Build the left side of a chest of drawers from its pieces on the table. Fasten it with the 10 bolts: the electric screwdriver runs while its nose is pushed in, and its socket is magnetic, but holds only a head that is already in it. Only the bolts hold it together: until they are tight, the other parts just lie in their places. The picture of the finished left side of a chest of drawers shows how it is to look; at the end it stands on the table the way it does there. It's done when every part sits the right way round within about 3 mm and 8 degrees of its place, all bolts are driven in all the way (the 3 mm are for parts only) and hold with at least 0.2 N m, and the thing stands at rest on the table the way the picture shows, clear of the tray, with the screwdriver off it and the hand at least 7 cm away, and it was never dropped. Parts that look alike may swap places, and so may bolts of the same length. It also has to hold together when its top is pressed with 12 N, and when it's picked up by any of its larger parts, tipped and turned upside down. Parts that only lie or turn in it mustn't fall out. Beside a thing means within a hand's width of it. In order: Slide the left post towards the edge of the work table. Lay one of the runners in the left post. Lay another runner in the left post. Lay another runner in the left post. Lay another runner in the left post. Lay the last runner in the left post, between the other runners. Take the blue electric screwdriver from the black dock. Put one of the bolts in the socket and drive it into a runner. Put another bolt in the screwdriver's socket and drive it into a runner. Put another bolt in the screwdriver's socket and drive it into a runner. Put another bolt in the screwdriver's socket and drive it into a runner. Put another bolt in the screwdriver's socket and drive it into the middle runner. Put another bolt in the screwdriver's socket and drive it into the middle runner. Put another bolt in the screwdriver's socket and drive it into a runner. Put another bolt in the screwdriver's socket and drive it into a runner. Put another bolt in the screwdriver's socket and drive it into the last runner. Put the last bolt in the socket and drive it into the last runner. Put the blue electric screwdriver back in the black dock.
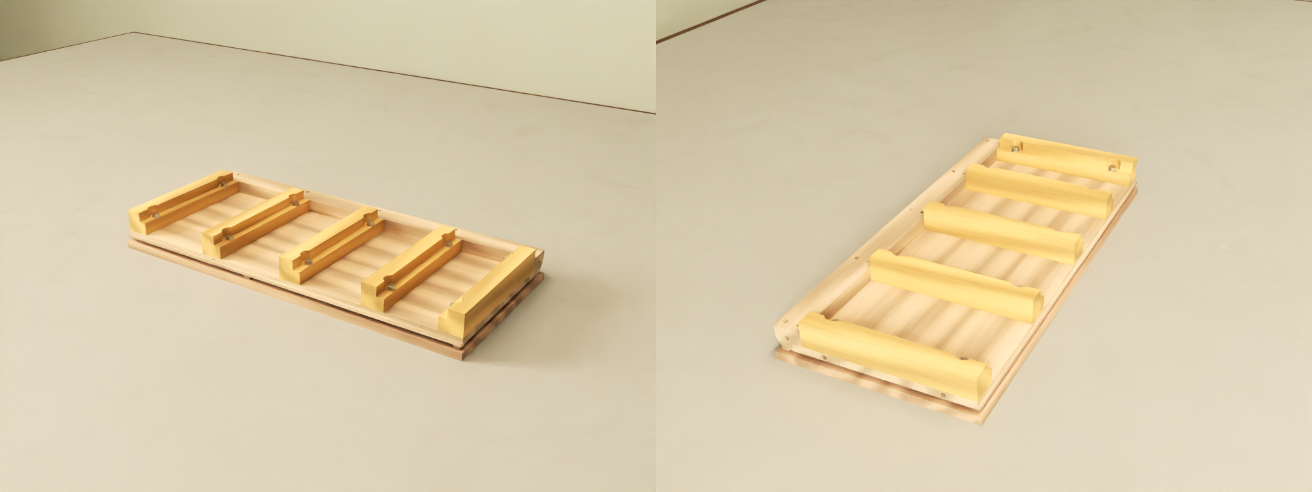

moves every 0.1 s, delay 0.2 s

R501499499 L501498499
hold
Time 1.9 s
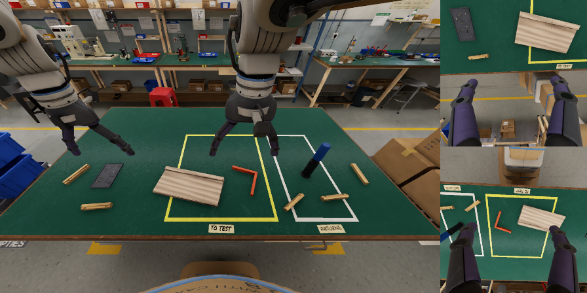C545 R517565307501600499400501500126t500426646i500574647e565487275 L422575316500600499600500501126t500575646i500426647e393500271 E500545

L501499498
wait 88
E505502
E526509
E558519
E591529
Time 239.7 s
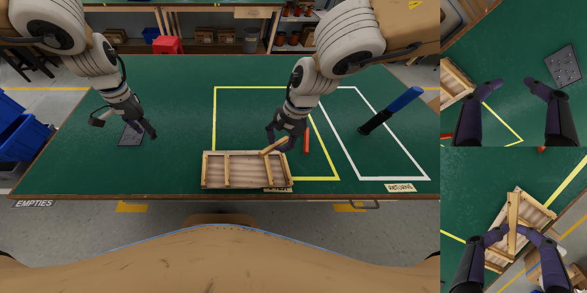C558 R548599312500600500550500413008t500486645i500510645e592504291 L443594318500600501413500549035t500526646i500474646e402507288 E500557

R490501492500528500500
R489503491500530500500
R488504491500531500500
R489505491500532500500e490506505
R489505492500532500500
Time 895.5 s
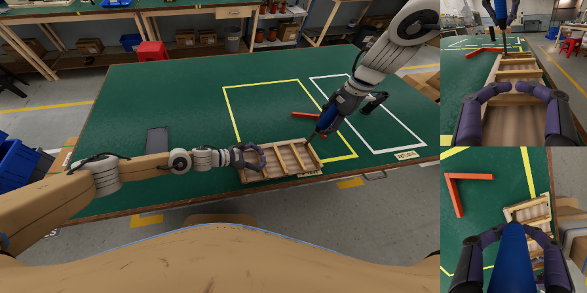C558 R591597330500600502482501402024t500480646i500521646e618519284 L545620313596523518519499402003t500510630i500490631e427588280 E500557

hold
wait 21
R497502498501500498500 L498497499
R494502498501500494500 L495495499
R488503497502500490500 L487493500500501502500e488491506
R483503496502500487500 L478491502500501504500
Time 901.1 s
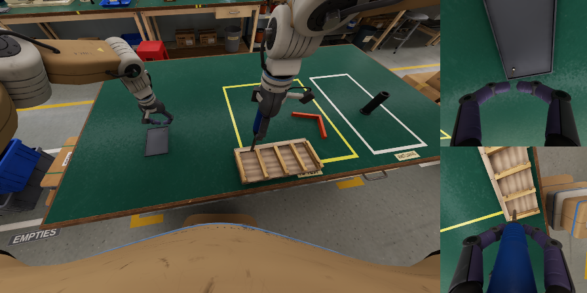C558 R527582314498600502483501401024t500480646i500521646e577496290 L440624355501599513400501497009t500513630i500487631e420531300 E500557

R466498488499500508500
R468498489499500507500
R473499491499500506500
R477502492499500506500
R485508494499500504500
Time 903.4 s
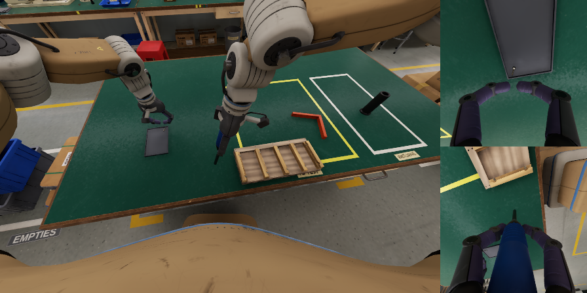C558 R504592307482598498483495402024t500480646i500521646e569506295 L440624355501599512400501497009t500513630i500487631e420531300 E500557

hold
hold
hold
hold
hold
hold
hold
hold
hold
hold
hold
hold
hold
hold
hold
hold
hold
hold
hold
Rt500527487
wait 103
L500501498499500499500
L500505498497500497500
L500511497495500494500
L500515496493501492500
L500515496494501492500
L500511497496500495500
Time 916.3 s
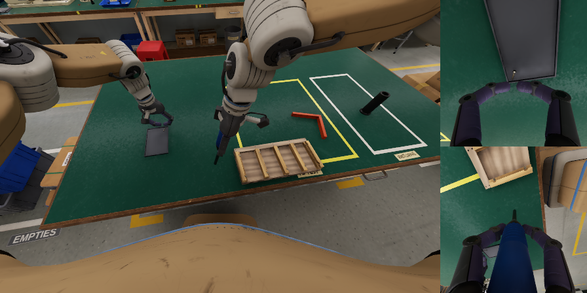C558 R505592307482598499483495402024t500480646i500521646e569506295 L440629354509600505400509497009t500513630i500487631e422537301 E500557

L501507496
L501503497500500499500
hold
hold
hold
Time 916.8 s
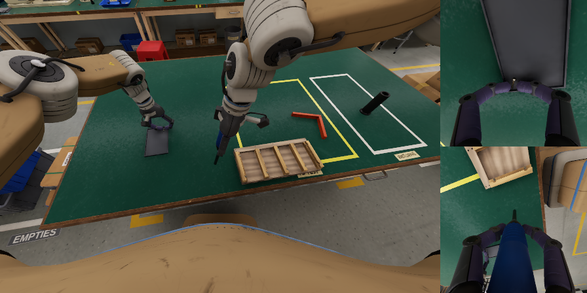C558 R504592307482598499483495402024t500480646i500521646e569506295 L440633354514599501401514497008t500513629i500488630e425541301 E500557

Lt500501501
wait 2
Li500499501
hold
L500500497t500502501
L500501497
hold
Lt500501501i500500501
Lt500498500i500503499
L500502497t500497499i500505498
Lt500497499i500505498
L501500497i500504498
Lt500498500i500503499
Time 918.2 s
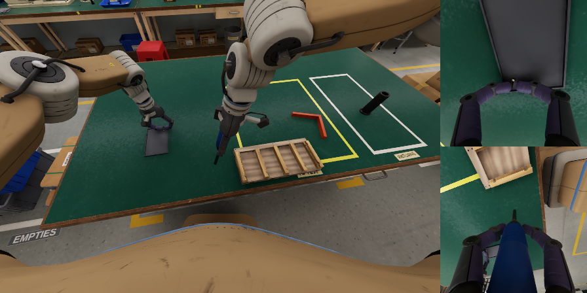C558 R504592307482598499483495402024t500480646i500521646e569506295 L440633354514599501401514497002t500510628i500491629e425542301 E500557

L500498498
hold
L501498498t500498501i500502500
Lt500498500
Li500503499
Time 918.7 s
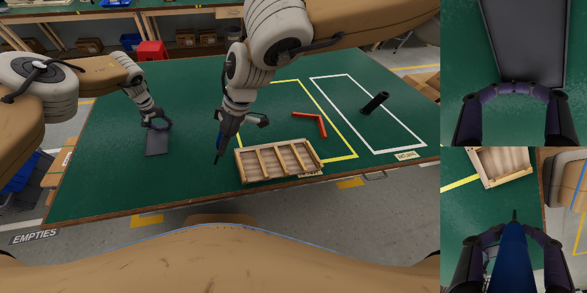C558 R504592307482598498483495402024t500480646i500521646e569506295 L440633353514599501401514497000t500508628i500493628e425542301 E500557

Li500504498
hold
hold
Lt500498499
L501501497
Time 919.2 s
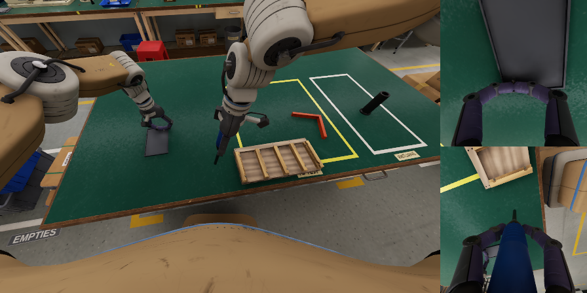C558 R504592307482598499483495402024t500480646i500521646e569506295 L440633354514599501401514497000t500508628i500493629e425542301 E500557

hold
L501502497
Lt500498500
L500502497500500500500
hold
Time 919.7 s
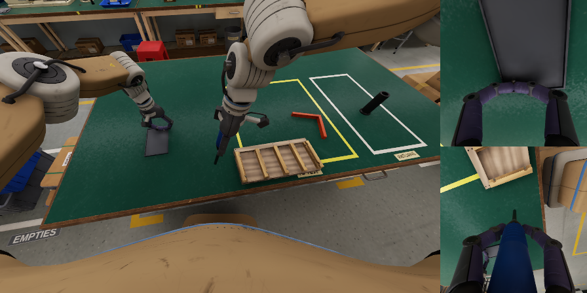C558 R504592307482598499483495402024t500480646i500521646e569506295 L440633354514599501401514497000t500507628i500493629e425542301 E500557

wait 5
L501501497
L500500496500500501500
L499499494500500502500
L498498492499500504500
L498498492499500504500
L499498493500500504500t500499500i500503499
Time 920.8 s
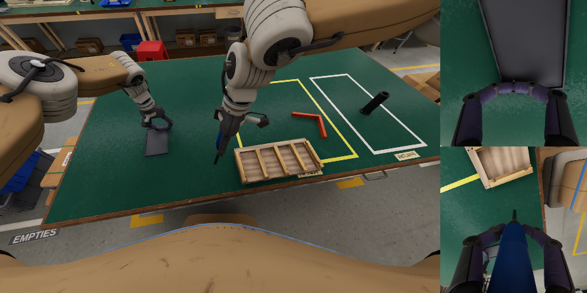C558 R504592307482598498483495402024t500480646i500521646e569506295 L439633353511599501401511497000t500507628i500493629e424541301 E500557

Lt500500499i500501500
Lt500502500i500498500
Lt500504500i500496500
hold
Lt500503501i500496501
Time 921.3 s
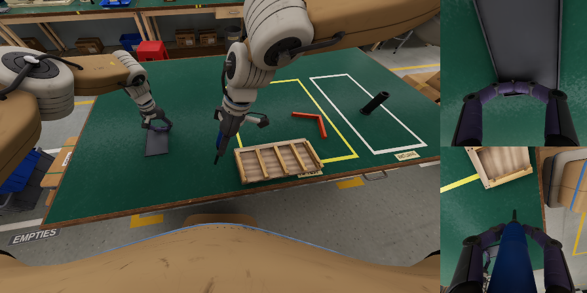C558 R504592307482598499483495402024t500480646i500521646e569506295 L439633351507600501400507497000t500508629i500493629e424540301 E500557

hold
Lt500502500
L500499498t500502500
L500499499
hold
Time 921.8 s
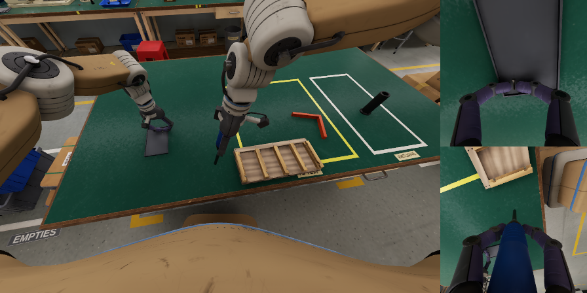C558 R504592307482598499483495402024t500480646i500521646e569506295 L439633351507600501400507497007t500512629i500488630e424540301 E500557

Lt500500501
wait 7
L501500498
L501501498
L501502498t500500502i500500501
Lt500500501i500501500
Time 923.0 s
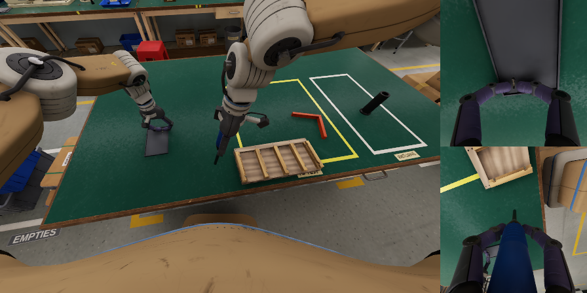C558 R504592307482598499483495402024t500480646i500521646e569506295 L438633352507600501400507497007t500512629i500488630e425540301 E500557

Lt500498499i500504498
L500502497t500498499i500505498
Lt500498500
hold
Lt500499501i500502500
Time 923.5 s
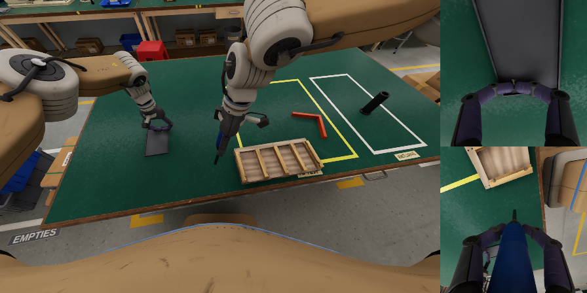C558 R504592307482598498483495402024t500480646i500521646e569506295 L438634352507600501400507497000t500509627i500493628e425541301 E500557

L501501497t500499501
hold
Lt500499501i500502500
hold
hold
hold
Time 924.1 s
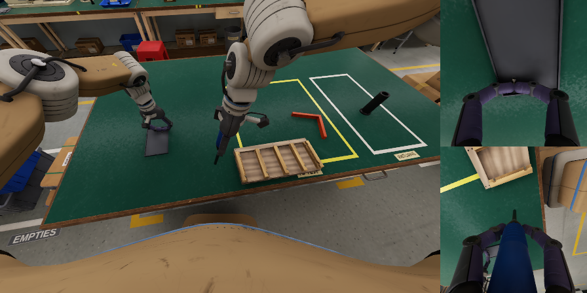C558 R504592307482598499483495402024t500480646i500521646e569506295 L438634352507600501400507497000t500509627i500494628e425541301 E500557

Lt500498501
Le510514500
Li500503499
hold
L501499496
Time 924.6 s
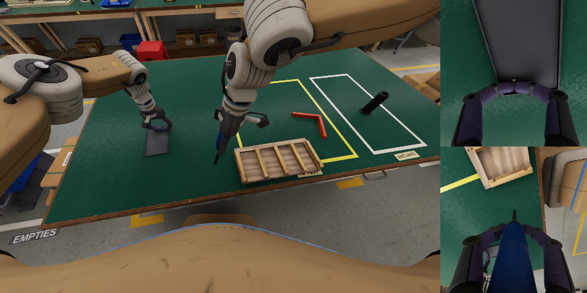C558 R504592307482598498483495402024t500480646i500521646e569506295 L438633352507600501400507497000t500508628i500493629e427543301 E500557

L501497496
L500494497t500498500i500504498
L500492497500500501500
L501490497500500504500
L502490496500500507500t500498499i500505498
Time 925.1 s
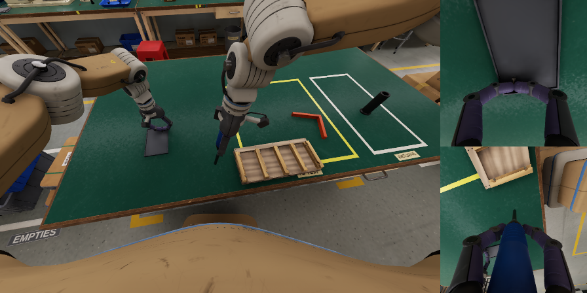C558 R505592307482598498483495402024t500480646i500521646e569506295 L438632352506600501400507497000t500508629i500494629e426542301 E500557

hold
L501497497500500502500
L500498497t500497499
hold
hold
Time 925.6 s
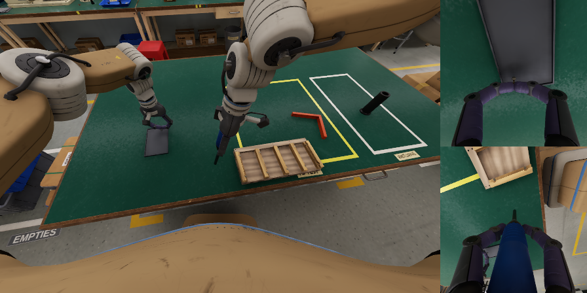C558 R504592307482598499483495402024t500480646i500521646e569506295 L439630352500600501400500497000t500508629i500494630e429541301 E500557

Li500505497
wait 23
L501498495500499500500
L503499492500496500500
R501497499 L506499488500493500500
L509498484500489500500
R502497499 L511498481500486500500
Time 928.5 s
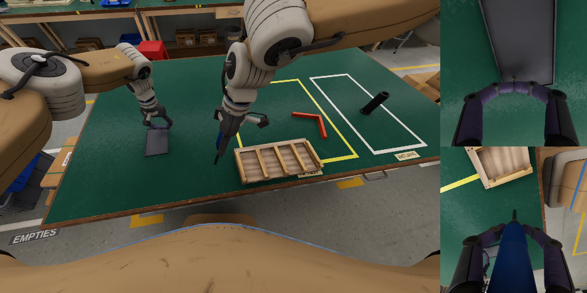C558 R504592307482598498483495402024t500480646i500521646e569506295 L439630350500600501400500493000t500507629i500494630e426540301 E500557

R502497499 L512498478500484500500
L513497477500483500500e487499498
L514497476500482500500e491496498
L514497476499482499500
L514498476499482499500e496496499
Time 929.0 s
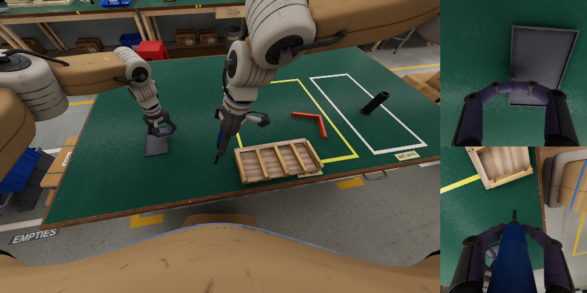C558 R505591307482598498483495402024t500480646i500521646e569505295 L446629340499600501406500465000t500507629i500494630e417538300 E500557

L513499477500482500500
L514498478500482500500e500495500
R501497499 L513498478499482500500e502494501
L513498478499482500500
L513498477499482500500e502499500
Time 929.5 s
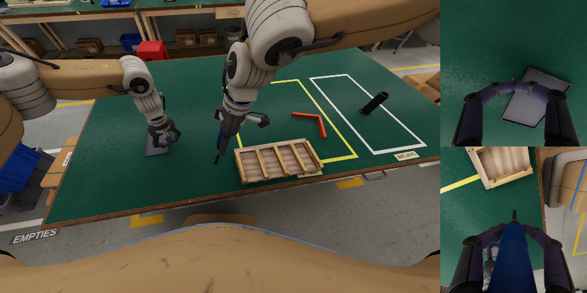C558 R505592307482598498483495402024t500480646i500521646e569506295 L453629329499600501423500436000t500507629i500494630e415536299 E500557

L513497478500482499500e504495501
L513498478500482500500
L514499478499482500500
L513499478499483499500
L513499479500483499500
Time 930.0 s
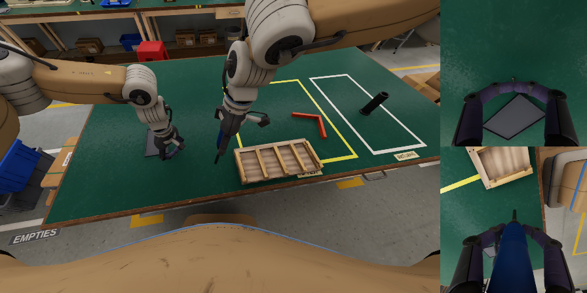C558 R505592307482598498483495402024t500480646i500521646e569506295 L460630318499600500449500414000t500507629i500494630e416537300 E500557

L512499481500484498500
L513499484500487495500
L513499488501490491500
L512499492501492488500
L511499495501494486500
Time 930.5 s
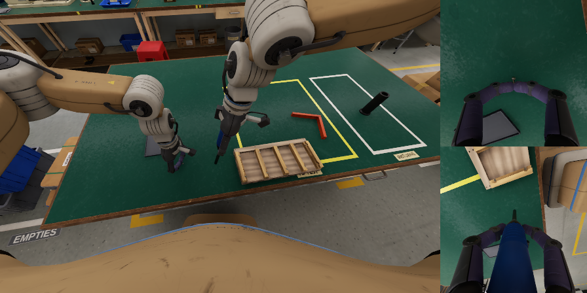C558 R505592307482598498483495402024t500480646i500521646e569506295 L467630308505600501475502403000t500507629i500494630e414540299 E500557

L512499497502495485500
L512500497501496485500
L512500498501496484500
L512500499501496484500
L511499498501496484500
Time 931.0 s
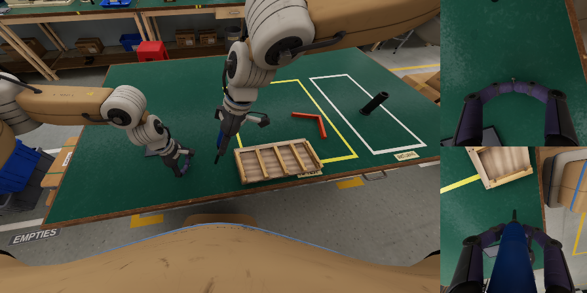C558 R505592307482598499483495402024t500480646i500521646e569506295 L474630307530595505487509401000t500507629i500494630e401548293 E500557

L512500498501496484500
L512500498501496484500
L512500498500496484500
L512500497500496484500
L512500497500496484500
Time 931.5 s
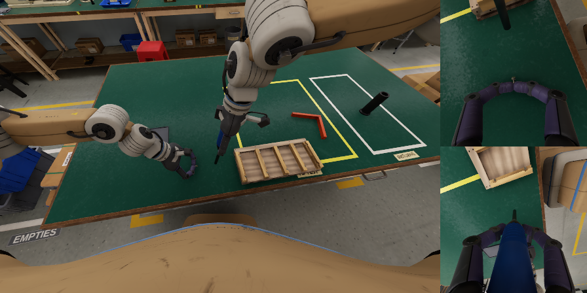C558 R505592307482598498483495402024t500480646i500521646e569506295 L481630307556583509498512401000t500507629i500494630e390557284 E500557

L512501497500497484500
L512501498500497483500
L513500498500497483500
L512501498499497484500t500497498
L512501498499497484500e501517490
